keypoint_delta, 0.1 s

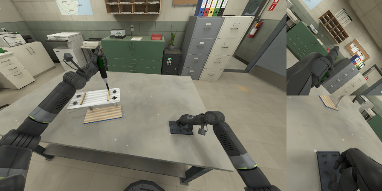R 258 592 343, -3 100 -2, -75 -1 66, 3, tips 18 34 106, 18 60 107, 7 43 74, -10 40 66, -21 39 60. L -194 194 562, 90 -9 43, 44 13 -89, 0, tips 65 -95 80, 22 -42 78, 5 -40 77, -11 -36 75, -29 -44 76. Base. Head 7 38. Camera 1377, 0 65 76, 100 1 0

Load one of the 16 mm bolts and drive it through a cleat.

R500500500503500497497500503t500500501i500500500m500500500r500500500l500500500 L500499498503502497499500505t499500500i501499496m500498495r500499496l500501498 B500500500
